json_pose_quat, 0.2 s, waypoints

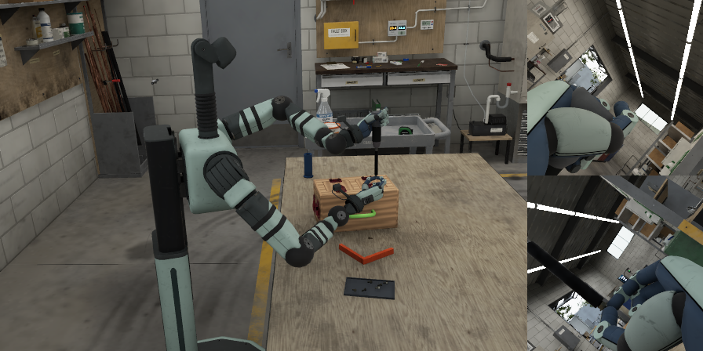R 613 -62 243, 54 74 40, 76 -64 14, 0, tips 16 34 90, 16 45 91, 6 38 53, -8 36 47. L 642 -98 466, 70 -65 30, -60 -76 -25, 0, tips 33 -53 86, 16 -30 65, 4 -27 62, -7 -25 57. Base. Camera -135 -1635 892, 20 92 -34, 97 -23 -5
{"right": {"position": [0.613, -0.062, 0.243], "rotation": [0.318, -0.470, -0.285, -0.773], "gripper": 0.000, "thumb": [0.016, 0.034, 0.090], "index": [0.016, 0.045, 0.091], "middle": [0.006, 0.038, 0.053], "ring": [-0.008, 0.036, 0.047]}, "left": {"position": [0.642, -0.098, 0.466], "rotation": [0.193, 0.519, -0.285, 0.783], "gripper": 0.000, "thumb": [0.033, -0.053, 0.086], "index": [0.016, -0.030, 0.065], "middle": [0.004, -0.027, 0.062], "ring": [-0.007, -0.025, 0.057]}, "base": [0.000, 0.000, 0.000]}

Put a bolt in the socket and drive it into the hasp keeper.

{"right": {"position": [0.612, -0.062, 0.244], "rotation": [0.313, -0.453, -0.288, -0.783], "thumb": [0.016, 0.040, 0.086], "index": [0.017, 0.040, 0.088], "middle": [0.006, 0.037, 0.053]}, "left": {"rotation": [0.193, 0.520, -0.286, 0.782], "thumb": [0.028, -0.063, 0.080], "index": [0.017, -0.037, 0.042], "middle": [0.005, -0.038, 0.045], "ring": [-0.006, -0.037, 0.042]}}
